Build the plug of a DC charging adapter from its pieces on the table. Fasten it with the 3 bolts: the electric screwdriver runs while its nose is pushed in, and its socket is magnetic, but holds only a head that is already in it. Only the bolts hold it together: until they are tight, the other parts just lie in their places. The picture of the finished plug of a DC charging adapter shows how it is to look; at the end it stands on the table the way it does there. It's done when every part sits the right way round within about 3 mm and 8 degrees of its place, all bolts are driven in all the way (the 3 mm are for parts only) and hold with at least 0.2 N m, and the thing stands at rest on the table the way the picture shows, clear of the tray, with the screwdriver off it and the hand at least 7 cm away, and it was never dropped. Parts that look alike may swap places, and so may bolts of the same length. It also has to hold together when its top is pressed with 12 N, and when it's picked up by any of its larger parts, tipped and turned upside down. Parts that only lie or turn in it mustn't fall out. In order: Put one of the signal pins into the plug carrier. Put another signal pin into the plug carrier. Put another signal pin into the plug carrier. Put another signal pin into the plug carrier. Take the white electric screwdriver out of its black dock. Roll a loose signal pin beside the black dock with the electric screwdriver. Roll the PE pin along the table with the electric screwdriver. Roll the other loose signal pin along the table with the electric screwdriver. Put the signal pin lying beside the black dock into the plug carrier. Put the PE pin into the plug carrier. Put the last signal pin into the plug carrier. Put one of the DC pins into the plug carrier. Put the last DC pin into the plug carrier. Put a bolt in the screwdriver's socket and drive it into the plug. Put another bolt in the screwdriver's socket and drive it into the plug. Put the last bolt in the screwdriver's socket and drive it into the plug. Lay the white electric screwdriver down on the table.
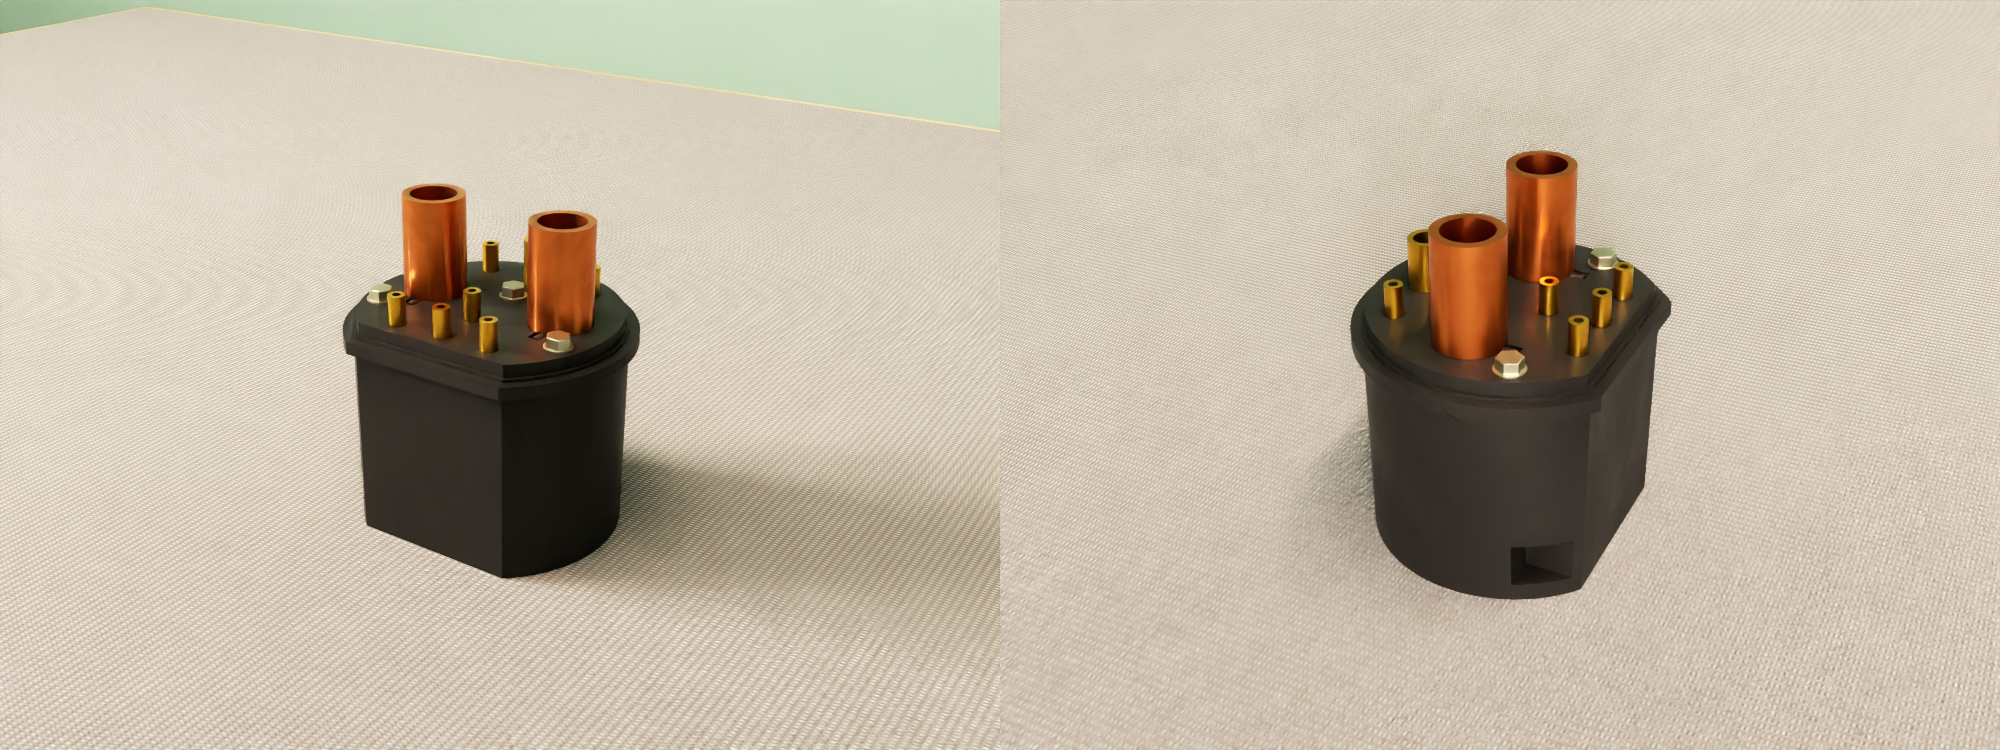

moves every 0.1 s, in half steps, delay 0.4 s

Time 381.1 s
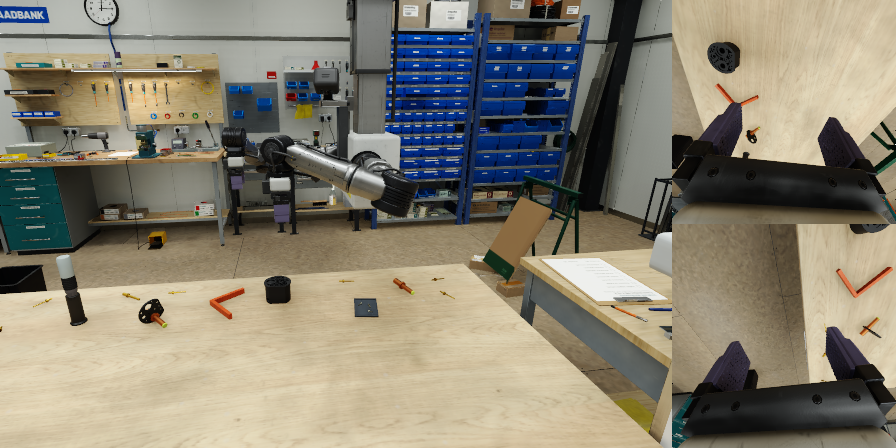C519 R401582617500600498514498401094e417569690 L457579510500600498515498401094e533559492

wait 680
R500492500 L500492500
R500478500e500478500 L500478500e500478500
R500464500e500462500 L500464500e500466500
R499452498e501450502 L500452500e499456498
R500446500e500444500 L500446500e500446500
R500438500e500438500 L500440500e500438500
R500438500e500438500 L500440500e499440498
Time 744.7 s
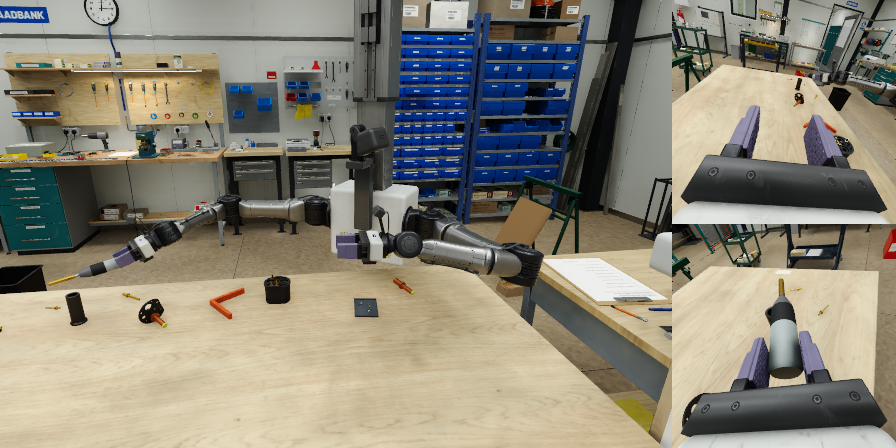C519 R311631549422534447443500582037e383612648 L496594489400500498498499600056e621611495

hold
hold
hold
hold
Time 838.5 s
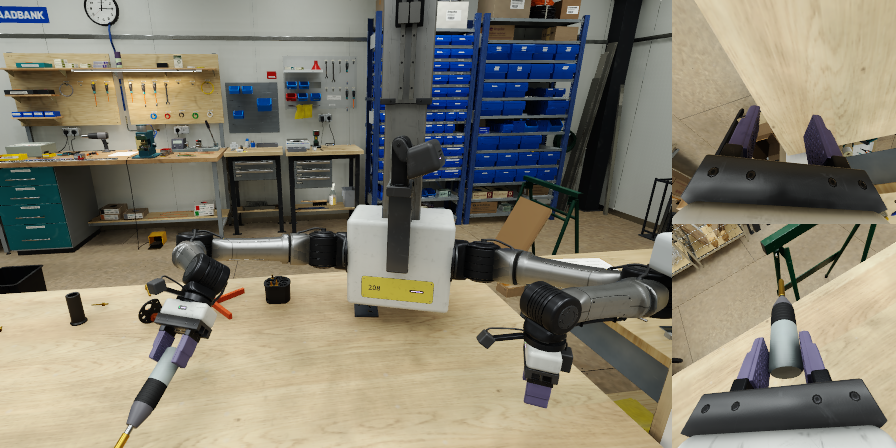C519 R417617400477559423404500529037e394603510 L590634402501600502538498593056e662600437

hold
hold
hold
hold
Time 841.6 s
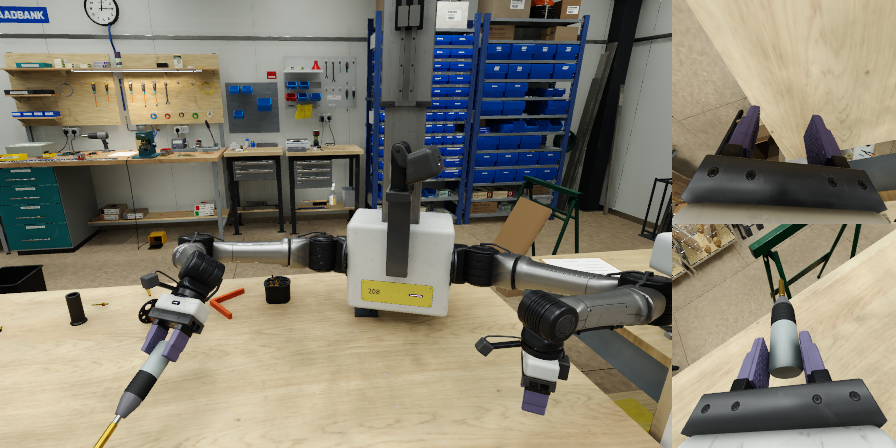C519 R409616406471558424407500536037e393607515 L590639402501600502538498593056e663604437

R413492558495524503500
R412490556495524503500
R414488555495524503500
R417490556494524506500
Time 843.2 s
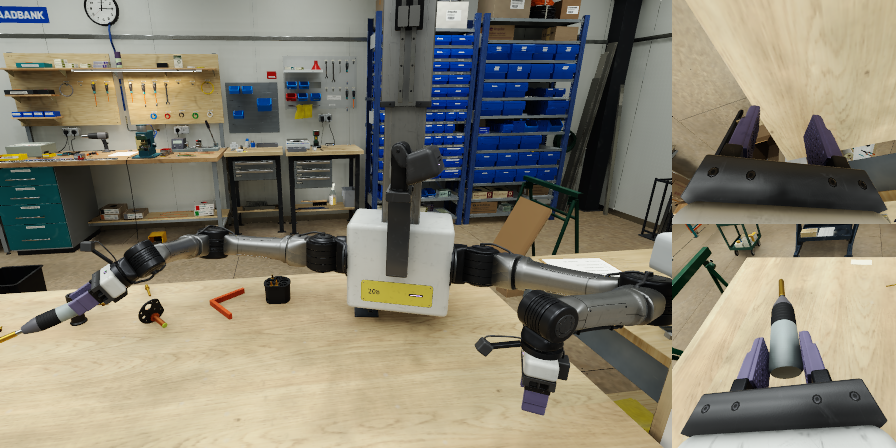C519 R337618456421545459454500589037e393615553 L590639402501600502538498593056e662605437

R431548552498522505500
R432550550498522505500
R432548550498522505500
R433548551498522505500
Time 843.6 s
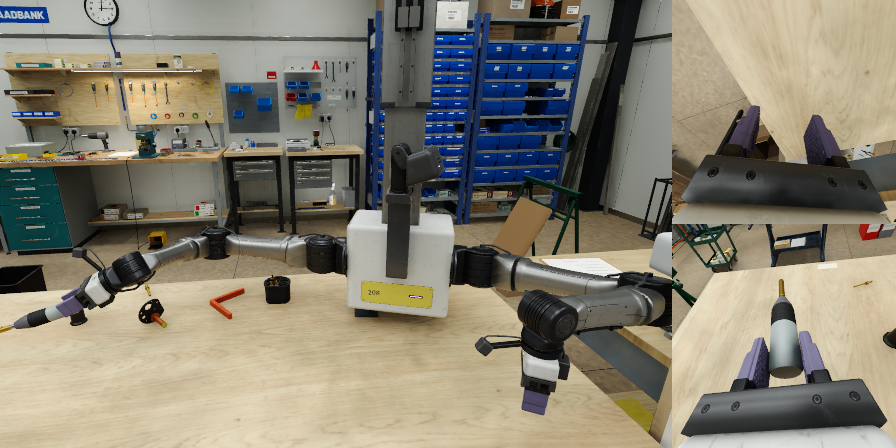C519 R321627468413542472470500595037e394616556 L590639402501600502538498593056e662605437

R433550553499522507500
R433552553499522507500
R435550552498522505500
R438548549500522504500e492504452
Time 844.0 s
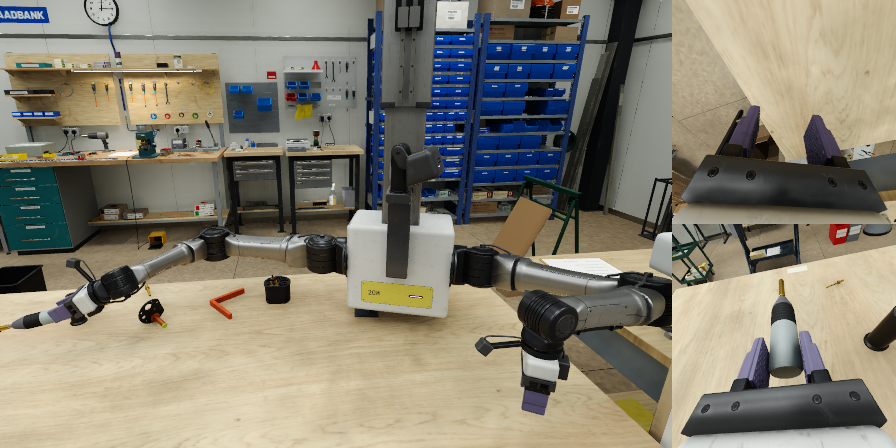C519 R306638480409539487486500599037e394617555 L590639402501600502538498593056e662605437

R443546546501520506500
R454536537501516506500
R471524526500510504500e496506461
R484510513499506503500 Le500500500
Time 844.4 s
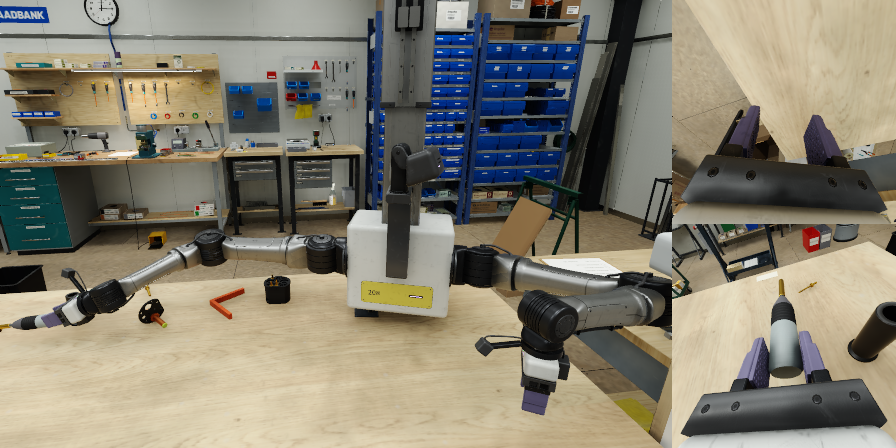C519 R291649492407536502502501600037e392618548 L590639402501600502538498593056e662605437

Re499500489
Le499506498
hold
hold
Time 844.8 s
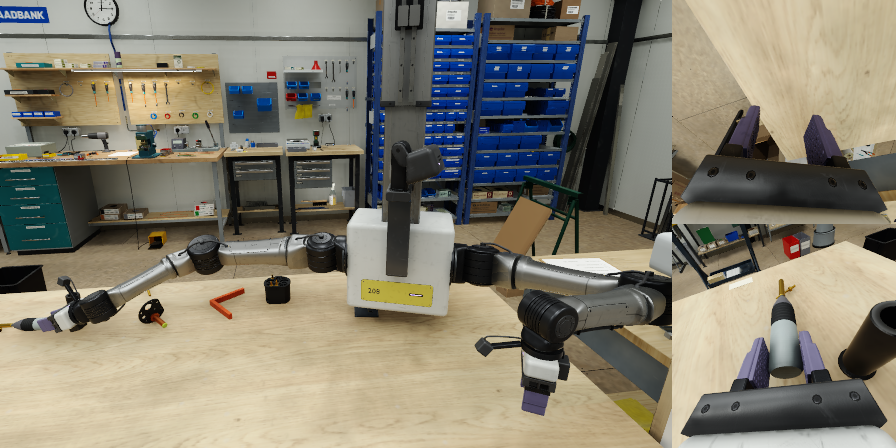C519 R281657500407533513514500599037e391620538 L590639402501600502538498593056e663604437

hold
R497498499502500503500
R497498499
hold
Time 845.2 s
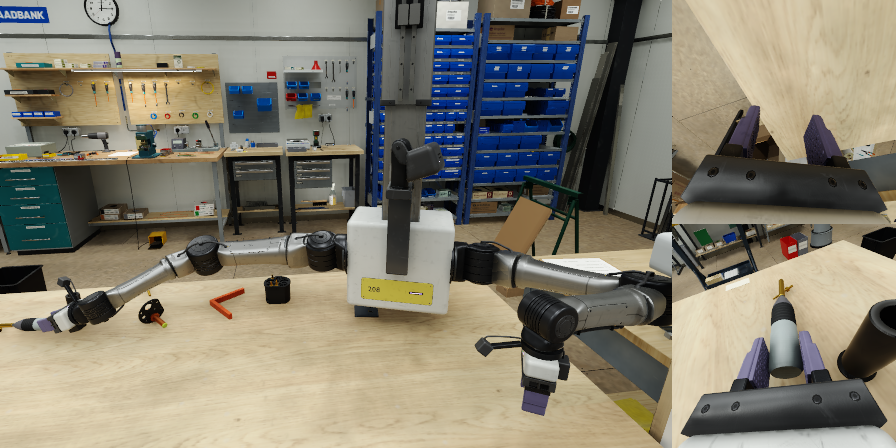C519 R281658501407533514515501599037e391620537 L590639402501600502538498593056e663605437

hold
hold
hold
hold
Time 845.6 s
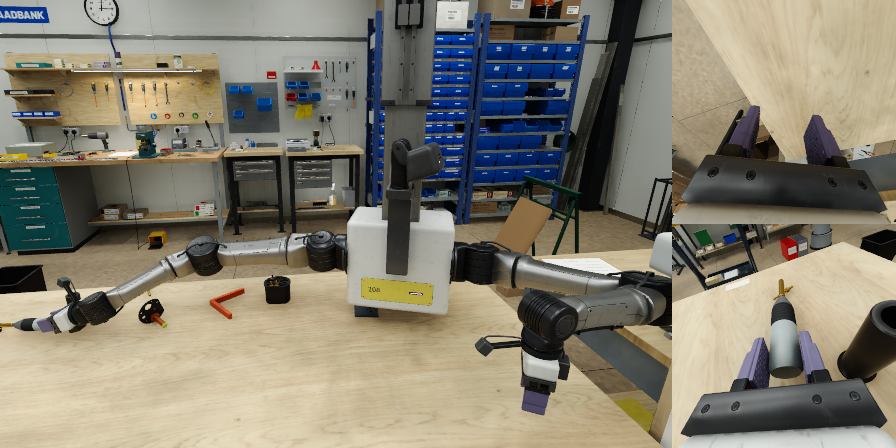C519 R281658501406532514515500599037e391620537 L590639402501600502538498593056e663604437

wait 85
R491500500
R481502499501500502500
R471506498
R467512498
R475516496
R489516497
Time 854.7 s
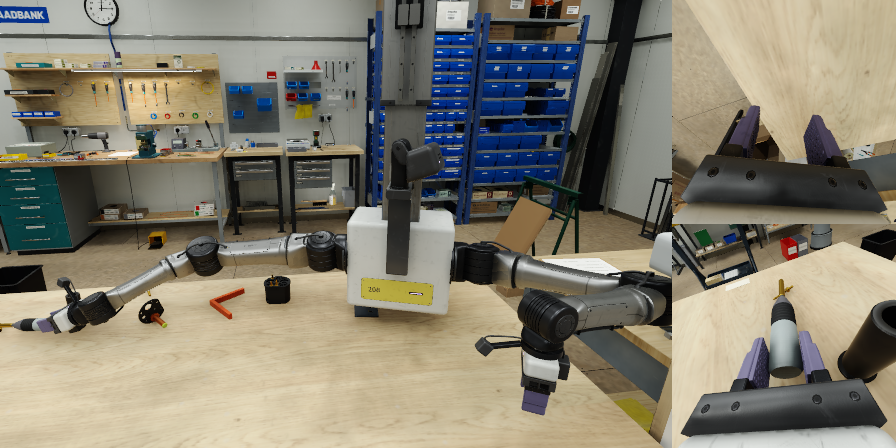C519 R280658501407533514515500599037e391620536 L590639402501600502538498593056e663604437

R498512501
R502506503501502502500
R504502503
R505500502
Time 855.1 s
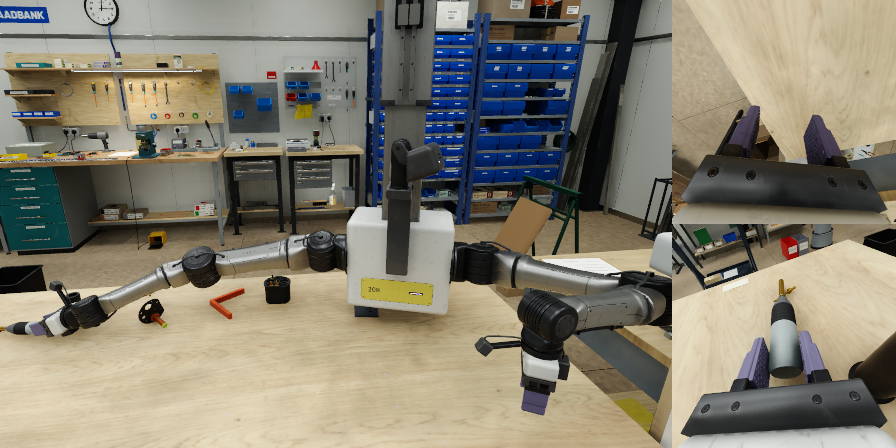C519 R274661500407533514515500599037e392625525 L590639402501600502538498593056e663604437

R507498501499502498500
R507498501
R507500501500502500500
R508500502502502499500
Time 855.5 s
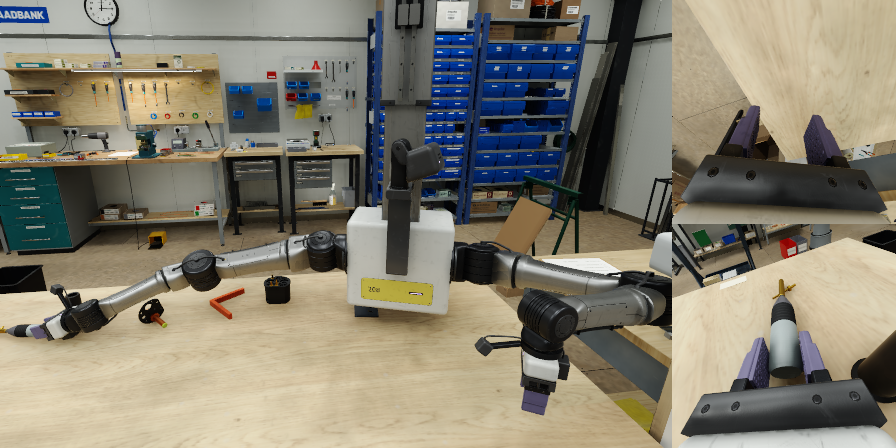C519 R275663501406532515516500599037e392626524 L590639402501600502538498593056e663604437

R508500502
R507498501499502498500
R509500500499504498500
R509500500
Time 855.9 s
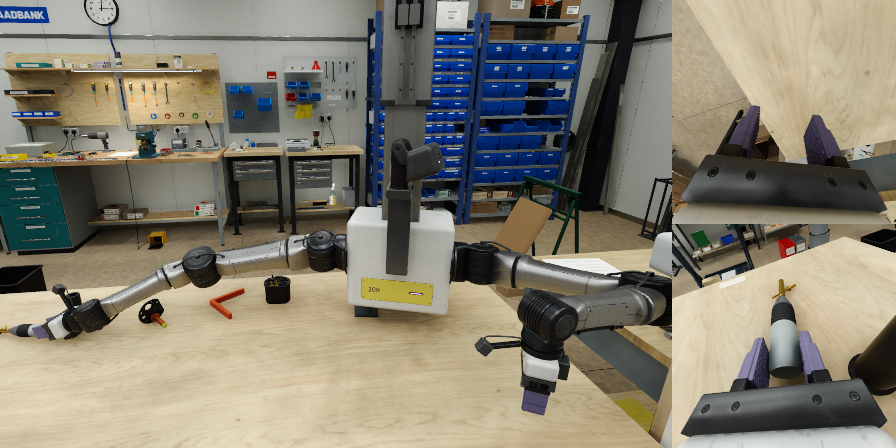C519 R276663501407532516517500599037e391625527 L590639402501600502538498593056e663604437

R509500500500502500500
R511498499499502498500
R512496498499504498500
R512498498
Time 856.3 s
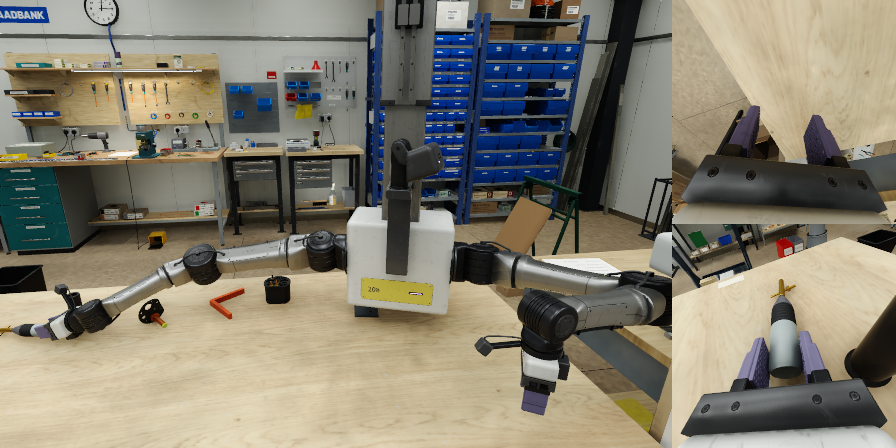C519 R278663501407532518519499598037e391624530 L590639402501600502538498593056e663604437

R511498496500504500500
R511498496
R511498496500502500500
R510498497500502500500
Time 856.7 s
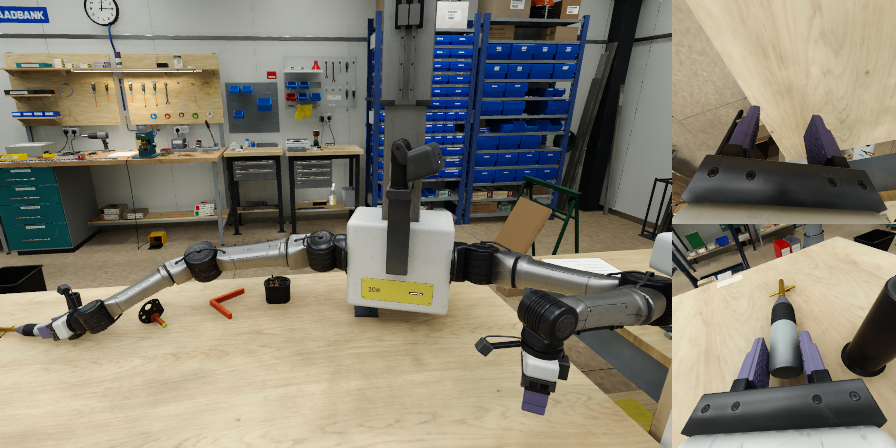C519 R281663501407532519520500598037e391623532 L590639402501600502538498593056e663604437

R509498495500504500500
R509498495
R510498492500502500500
R510498492500502500500
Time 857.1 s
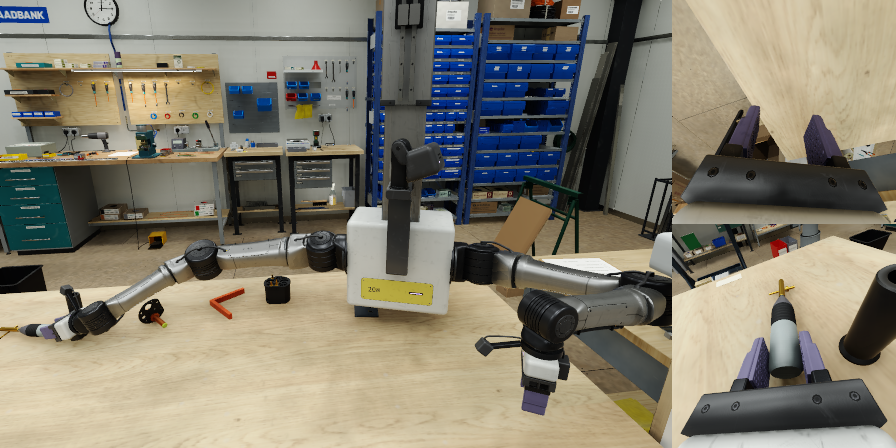C519 R283663500408532521522500597037e391622534 L590639402501600502538498593056e663604437

R510498494500504500500
R510498494
R509498495500502500500
R509498495500502500500
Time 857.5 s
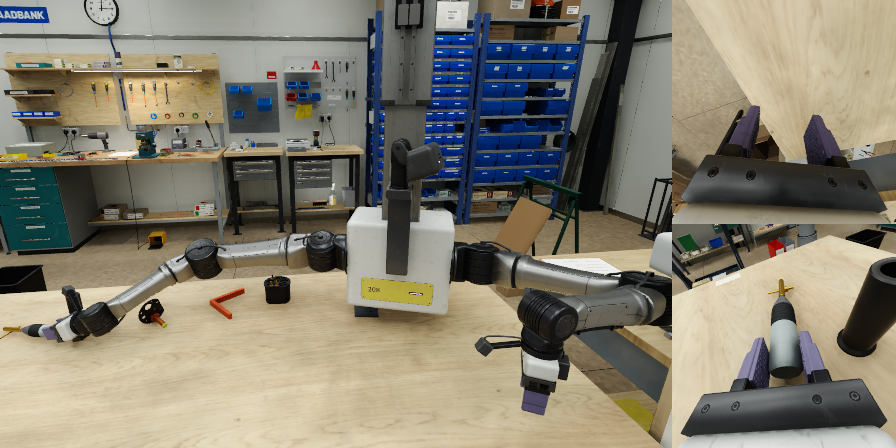C519 R285663499408532523525500597037e391622535 L590639402501600502538498593056e663604437

R508496493500504500500
R506494494
R504486495
R502478499
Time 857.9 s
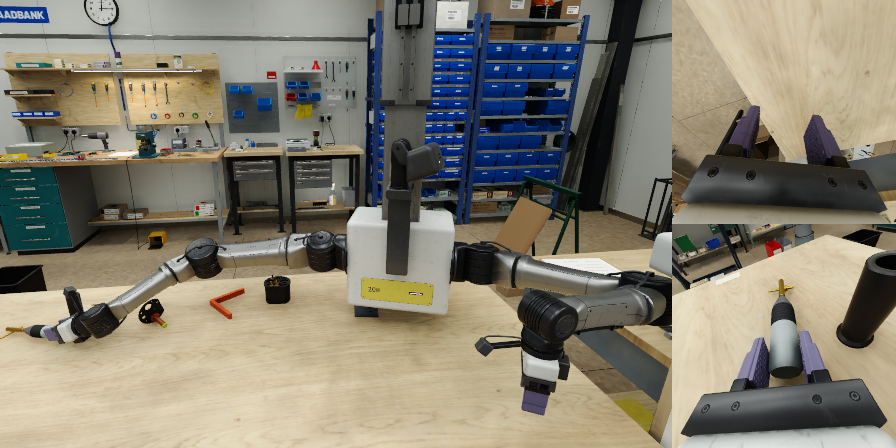C519 R288663497409532525526500596037e391621535 L590639402501600502538498593056e663604437

R504472503
R509472504
R524476505
R538482506
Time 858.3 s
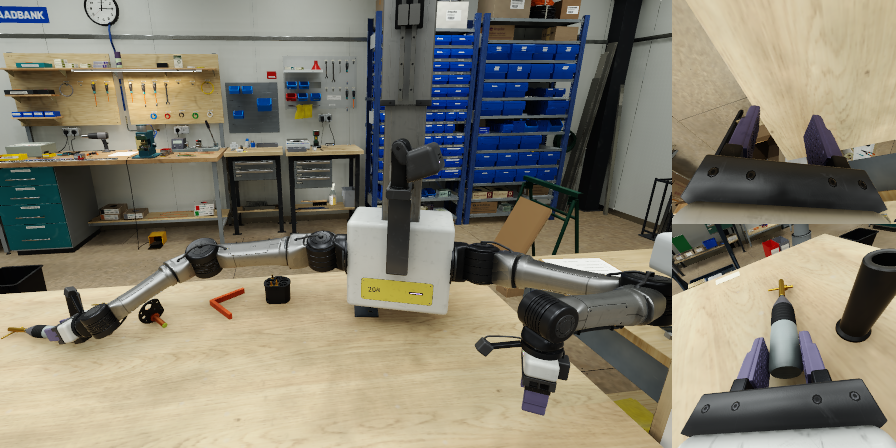C519 R290661496409533527528500596037e391621535 L590639402501600502538498593056e663604437

R541488507
R532490505
R518492504
R505496502 L497500499
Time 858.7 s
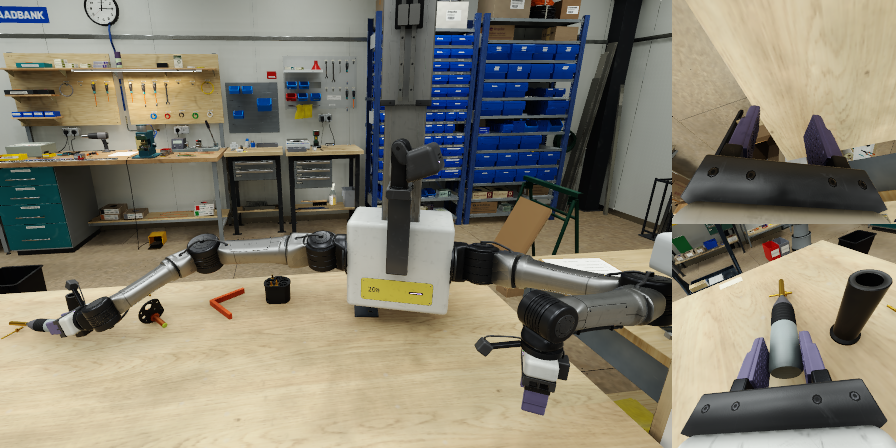C519 R292656497409533527528500596037e391618540 L590639402501600502538498593056e663604437

R500498500
hold
hold
hold
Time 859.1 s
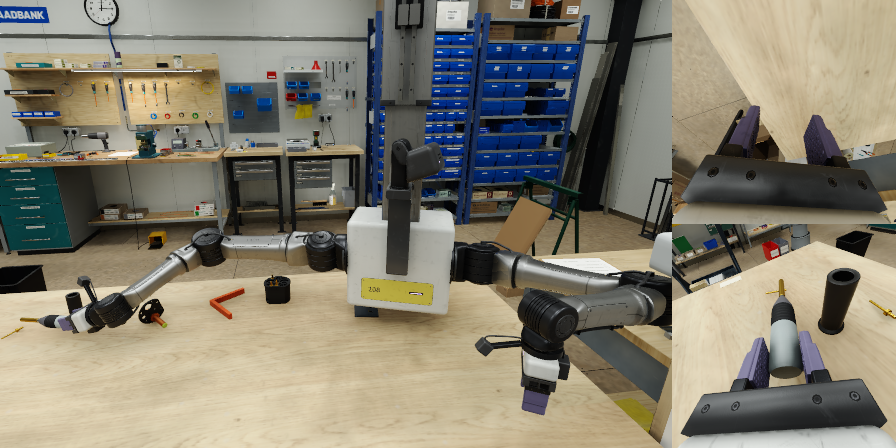C519 R300654498409533527528500596037e392616547 L590639402501600502538498593056e663604437

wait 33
R497496499
R486496496501502502500
R473496492501504502500
R458500482501506502500
R450506475501508502500
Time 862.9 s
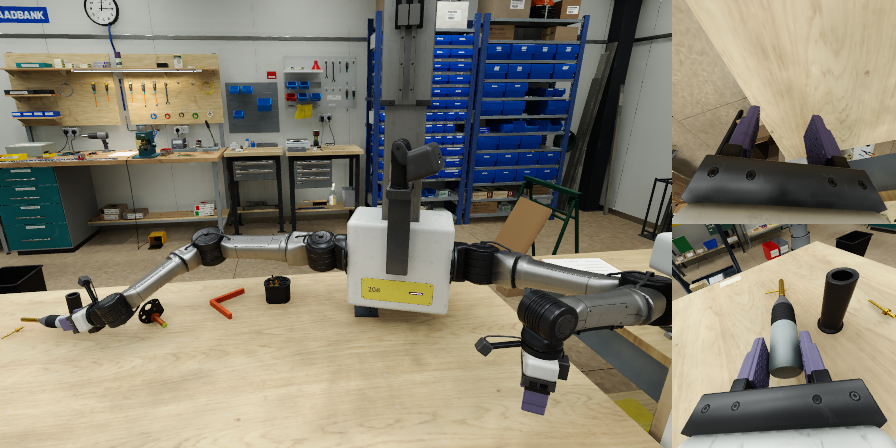C519 R300655498409533527528500596037e392616547 L590639402501600502538498593056e663604437

R463512479499508503500
R482518487499506503500
R493512495501504502500
hold
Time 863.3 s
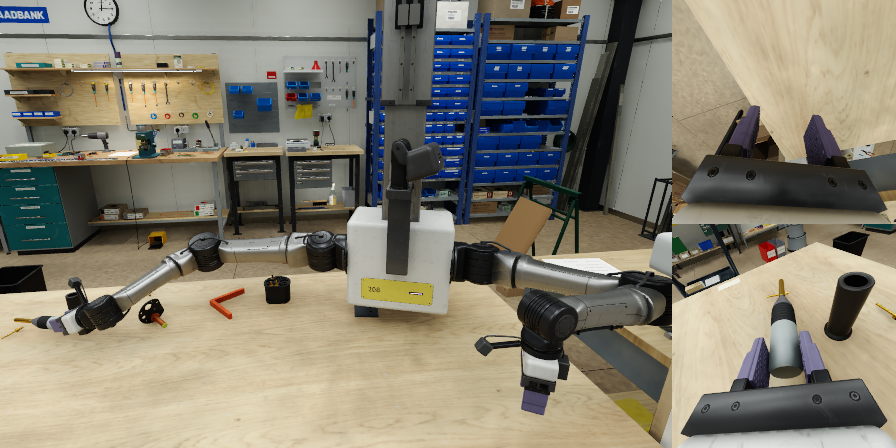C519 R293655496411533530532499595037e391618541 L590639403501600502538498593056e663604437

R498496501
hold
hold
R500498500
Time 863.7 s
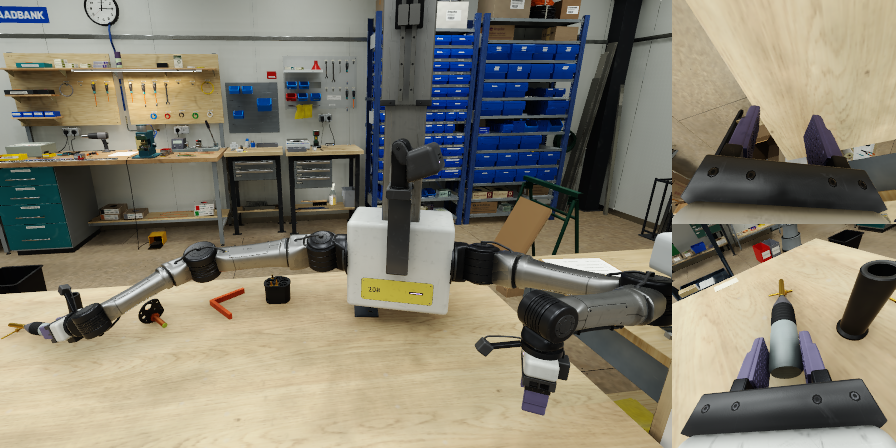C519 R289658493412533534536499593037e391622530 L590639402501600502538498593056e663604437

hold
hold
hold
hold
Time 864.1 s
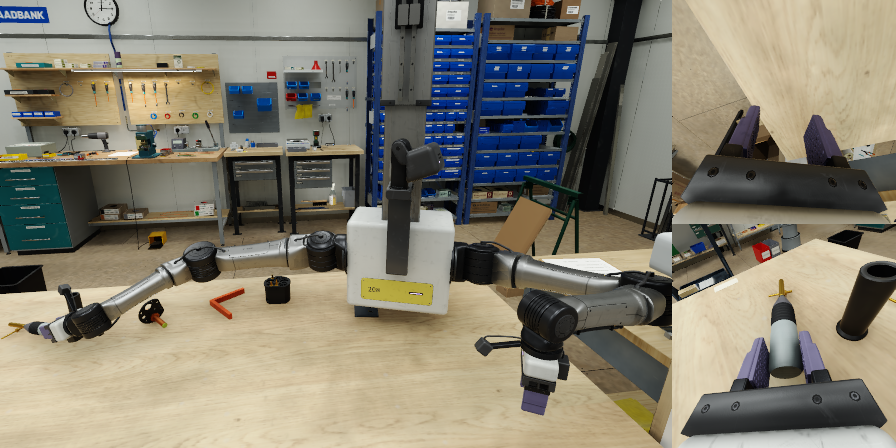C519 R289658493412533534536499593037e391622530 L590639402501600502538498593056e663604437

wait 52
R495498498
R485502497
R475506496
R468510493500500504500
R472514495
R485518497
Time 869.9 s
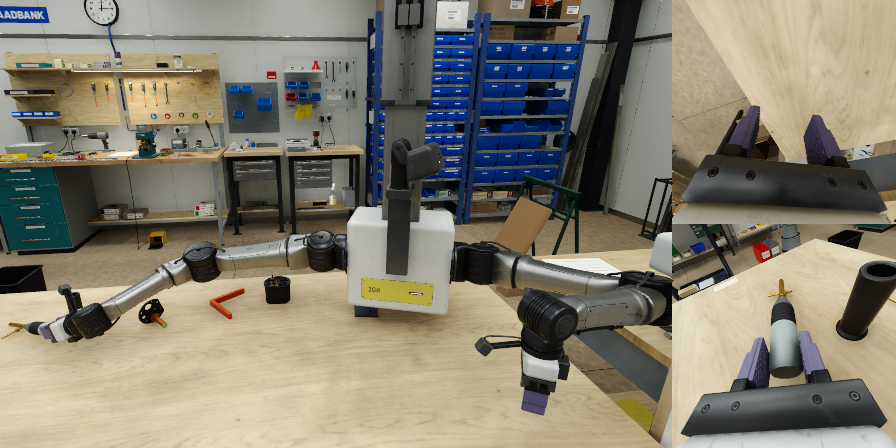C519 R289658493412533534536499593037e391622529 L590639402501600502538498593056e663604437

R497516499
R503510501
R503502498
R505500497
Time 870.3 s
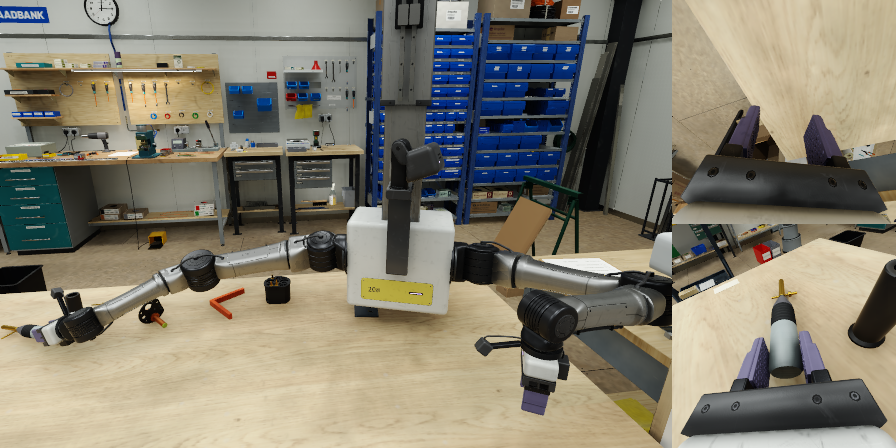C519 R283661493412532534536500593037e392626520 L590639402501600502538498593056e663604437

R507498496
R506500499
R504500500
R506500499
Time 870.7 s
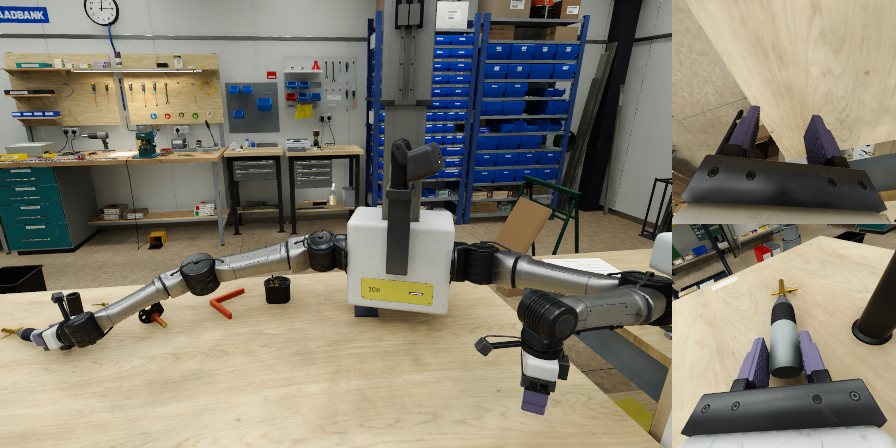C519 R283663492411531534536500593037e393627518 L590639402501600502538498593056e663604437

R509500495
R510500492
R510498492
R509498495
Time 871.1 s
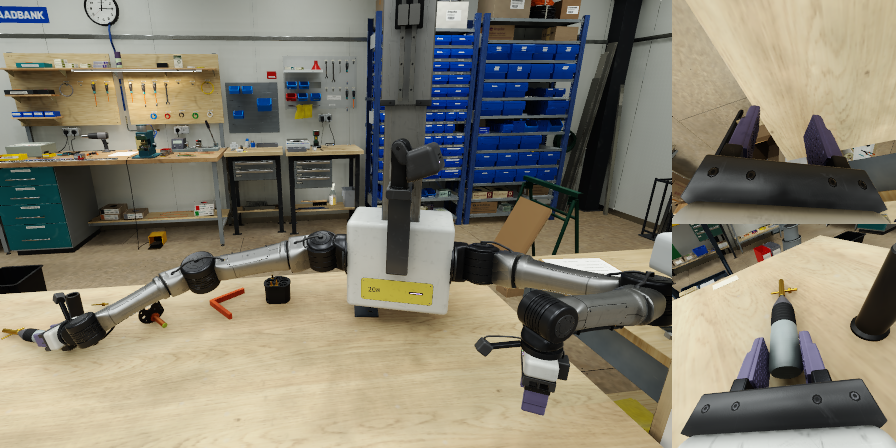C519 R285663492411531534536500593037e392627521 L590639402501600502538498593056e663604437

R509498495
R510498492
R510498490
R508498489
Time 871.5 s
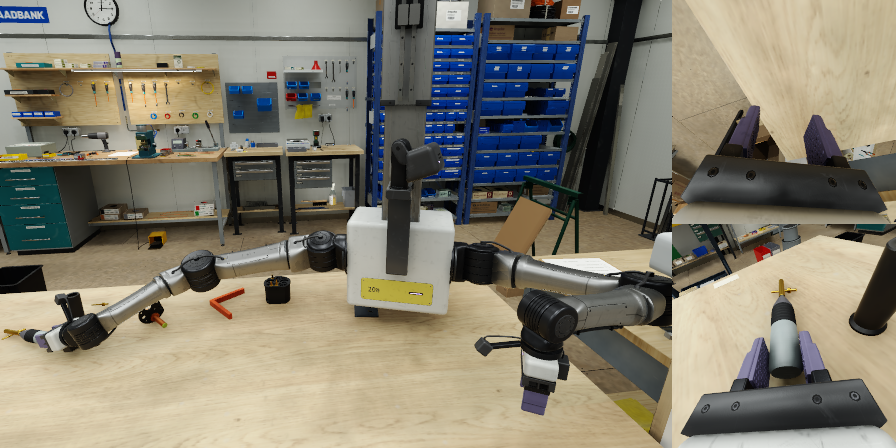C519 R287663491411531534536500593037e392626522 L590639402501600502538498593056e663604437

R506498490
R506498490
R508500489e499490498
R506500490
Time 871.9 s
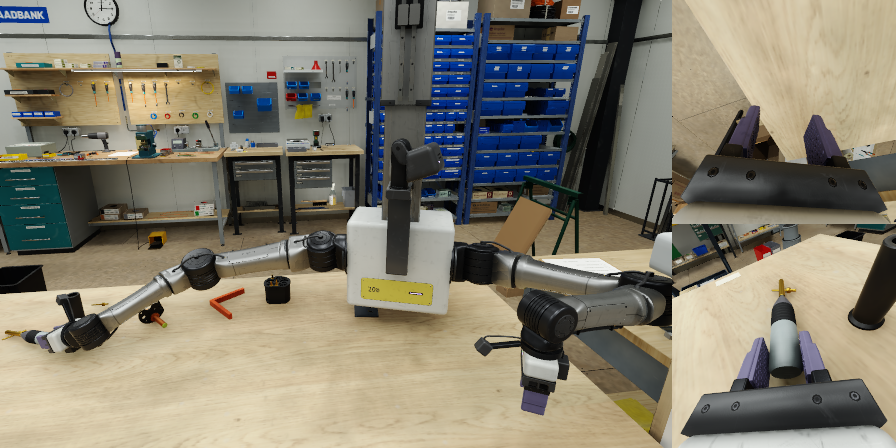C519 R289663489411531534536500593037e392625523 L590639402501600502538498593056e663604437

R505498493
R505494493
R505490493
R503480496
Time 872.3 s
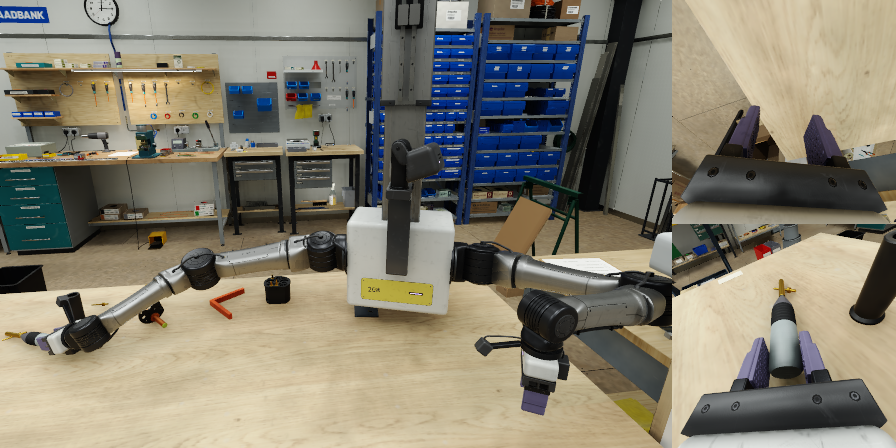C519 R290663487411531534536500593037e392624523 L590639402501600502538498593056e663605437

R503472501
R506470503
R518474504
R534480504
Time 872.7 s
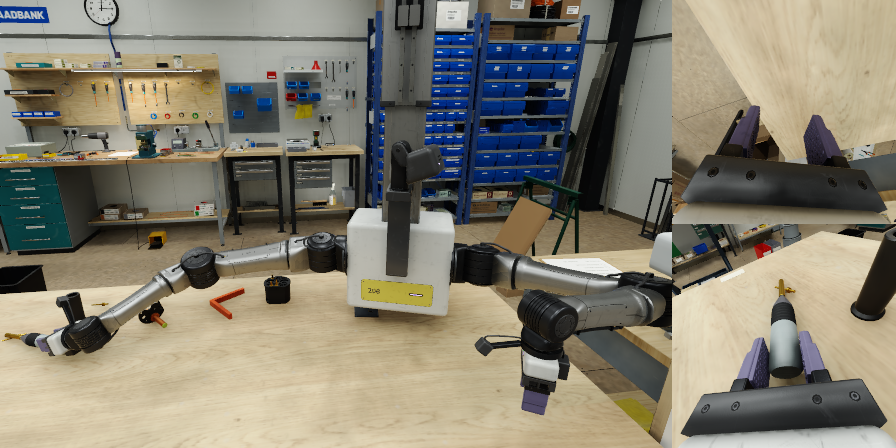C519 R292663485412532534536500593037e392624523 L590639402501600502538498593056e662605437

R542486506
R538490506
R525492504
R510494501
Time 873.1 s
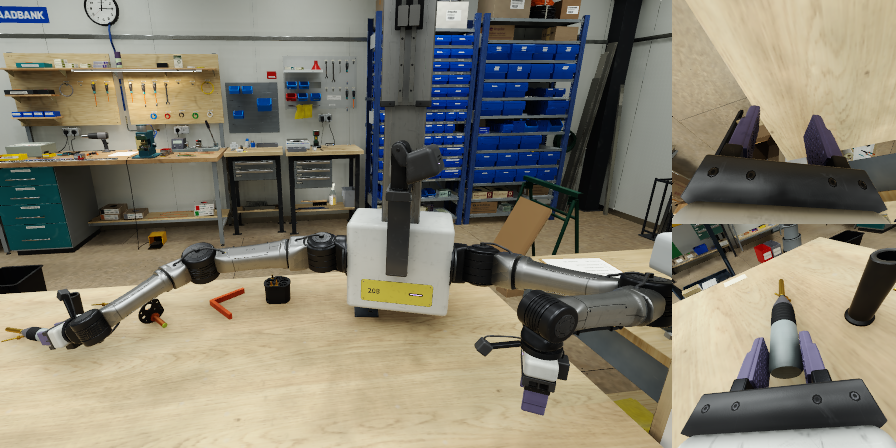C519 R294657485412532534536500593037e391621527 L590639402501600502538498593056e662605437

hold
hold
hold
hold
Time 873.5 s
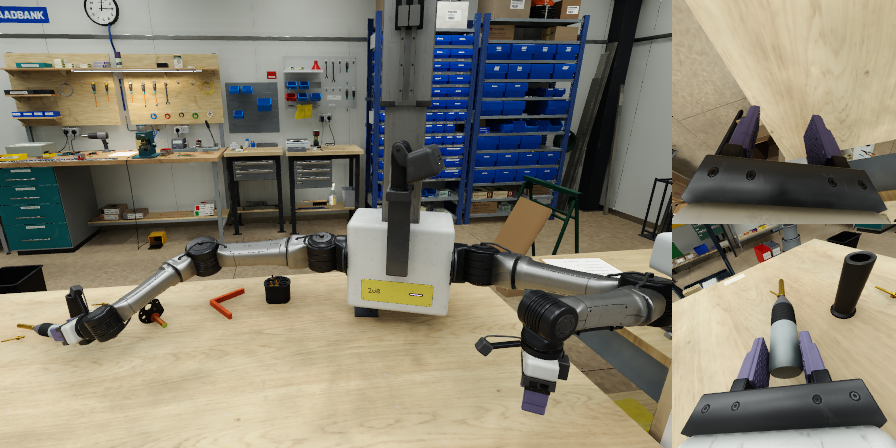C519 R302655487412532534536500593037e391619535 L590639403501600502538498593056e662605437

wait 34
R502490499501502502500 L499498498
R504480500501508502500 L499494498
R506464499501518502500
R508448498501526502500
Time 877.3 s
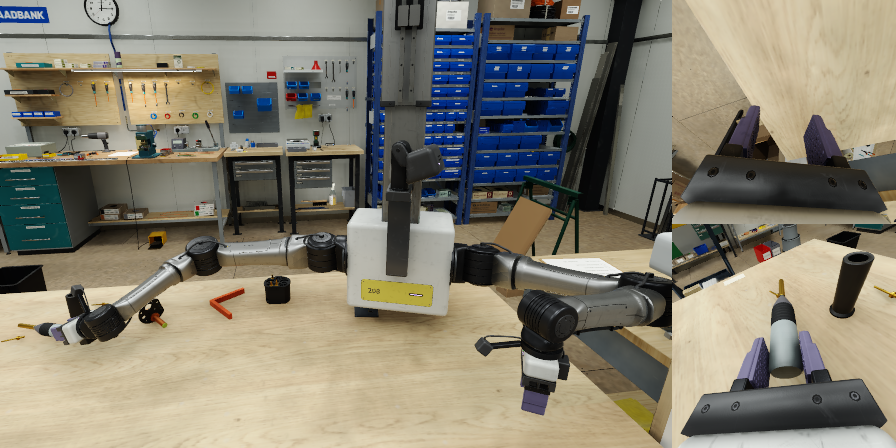C519 R303655487412532534536500593037e391619536 L590639402501600502538498593056e662605437

R511438499499530503500
R513434499499532503500
R513434499501530502500
R512438500501530502500
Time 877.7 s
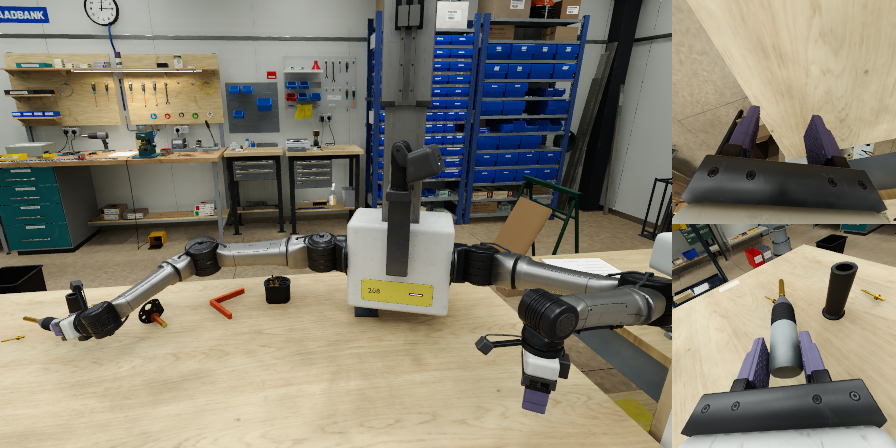C519 R304650487415532542544499590037e391619534 L590638402501600502538498593056e662605437

R510452501501524502500
R506468499501514502500
R502482499502508503500
hold
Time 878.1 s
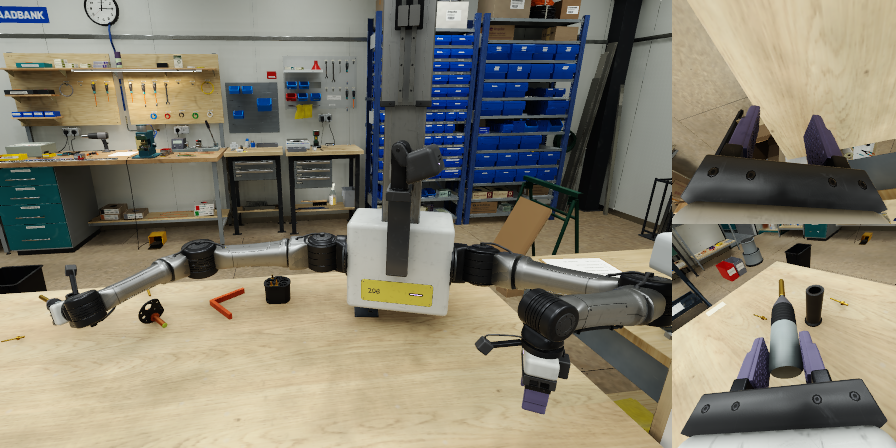C519 R307636487427533560564500577037e391617525 L590638402501600502538498593056e662605437

R498498501
hold
hold
R500498500503500501500
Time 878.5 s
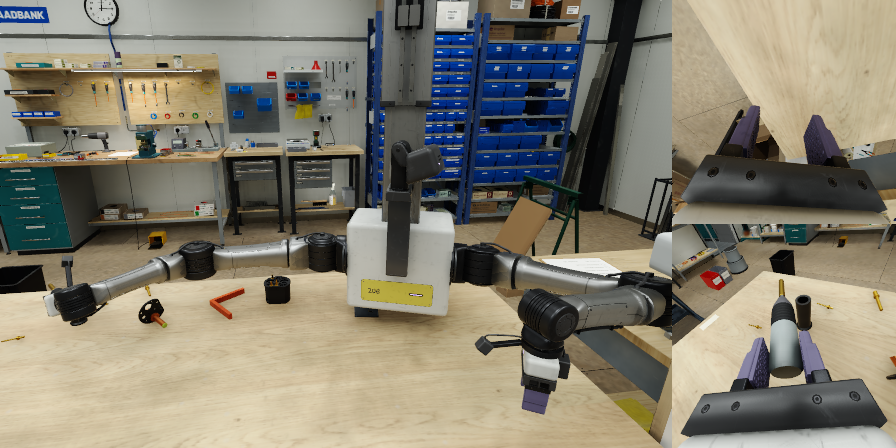C519 R308631487434532568572500570037e392616519 L590638402501600502538498593056e662605437

L500498500 B500500503
B500500516
B500500532
B500500541
B500500537
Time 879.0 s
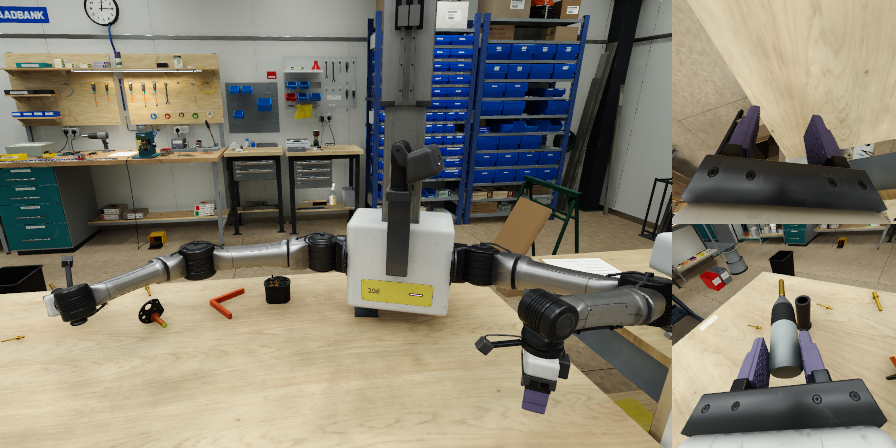C519 R308631487434532568572500570037e392616519 L590638402501600502538498593056e662605437

B500500522
hold
hold
hold
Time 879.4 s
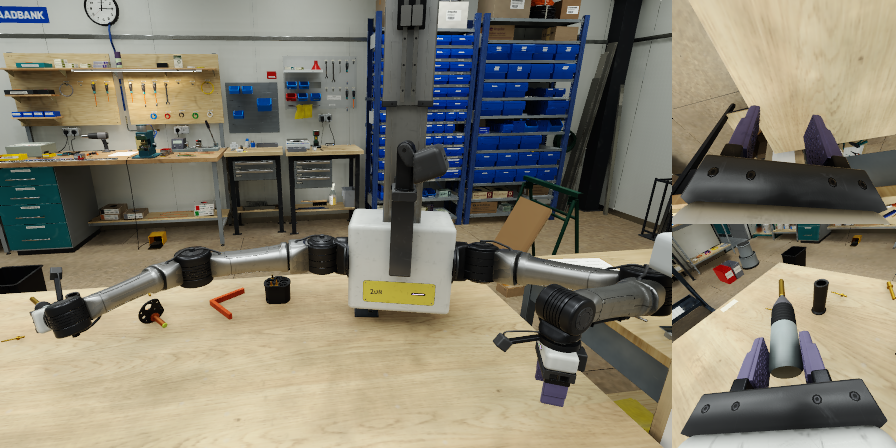C519 R313631465428532561565500576037e393616507 L602638407501600502529498596056e669605447

hold
hold
hold
hold
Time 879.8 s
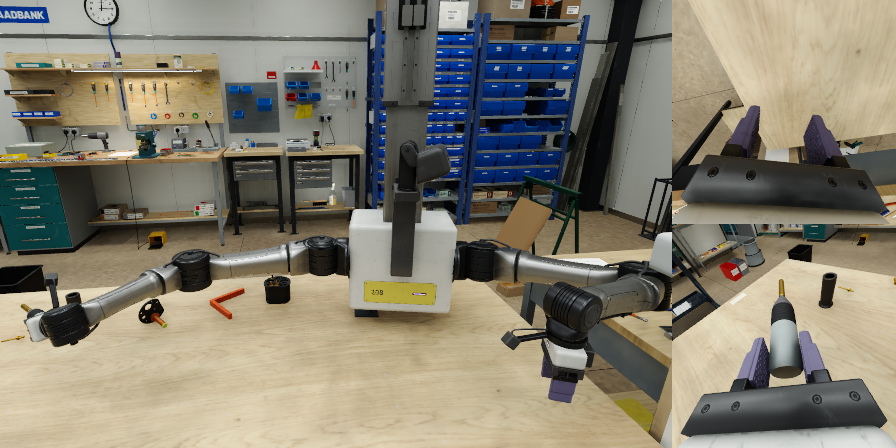C519 R314631460427532560563500578037e394616501 L604638409501600502527498596056e672605452

hold
hold
hold
hold
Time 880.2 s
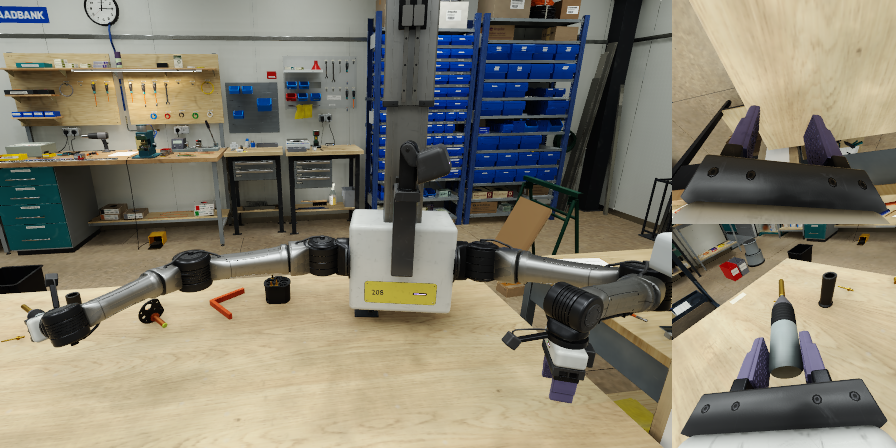C519 R315631460427532560563500578037e394616501 L605638409501600502527498596056e672605451

hold
hold
R498498501
R494500510
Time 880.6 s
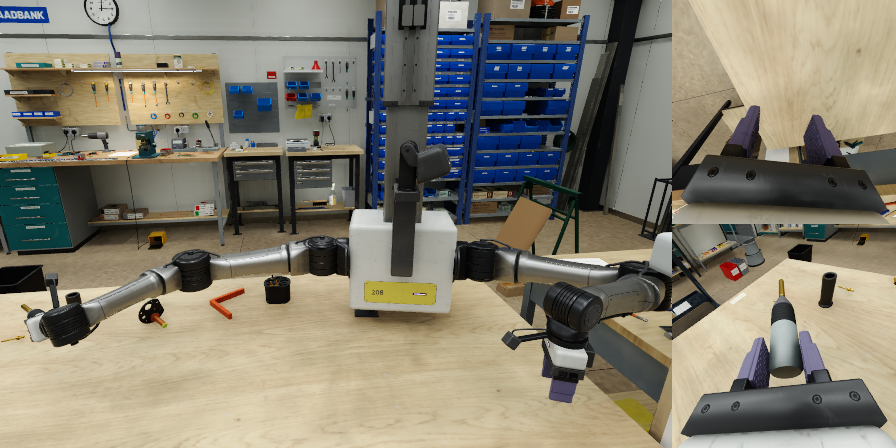C519 R315631460427532560563500578037e394616501 L605638409501600502527498596056e672605452

R488504523501498502500
R480508541
R473516554501496502500
R470532560500492500500
R472550557500488500500
R479564548501486502500
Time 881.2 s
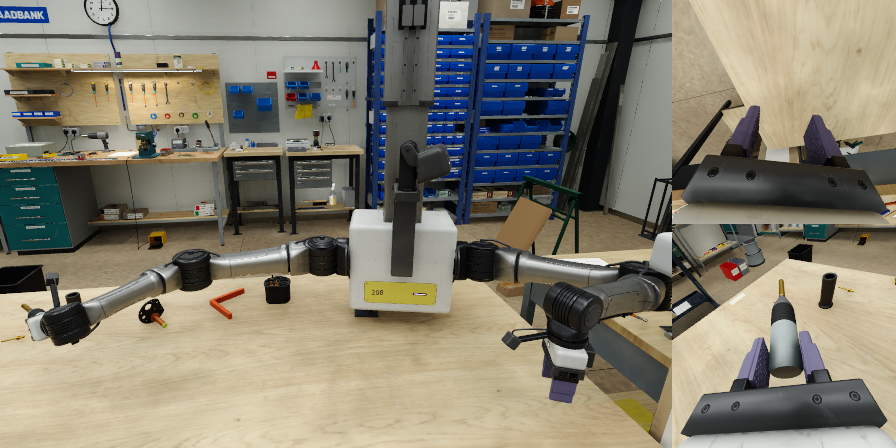C519 R314631462426532559563500578037e393616504 L605638408501600502527498596056e672605452

R487568539501486502500
R491566533501486502500
R491556528501488502500
R493538520501492502500
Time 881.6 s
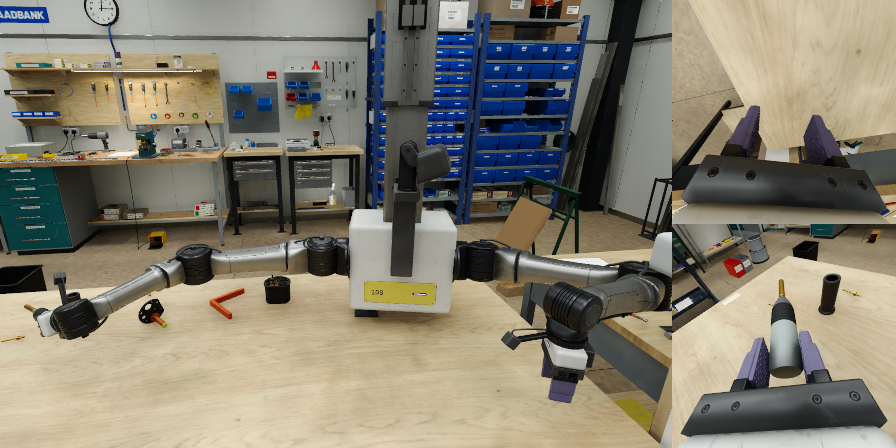C519 R308639474423533555558500582037e391617516 L605638409501600502527498596056e672605452

R494522510503496501500
R497508504501498502500
hold
R497496499501500502500
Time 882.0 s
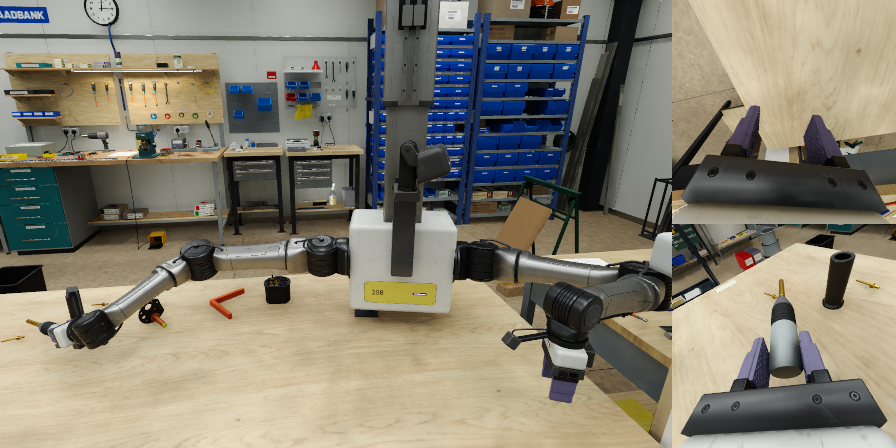C519 R306653482418533546549500587037e391618525 L605638409501600502527498596056e672605452

R497496499
hold
hold
hold
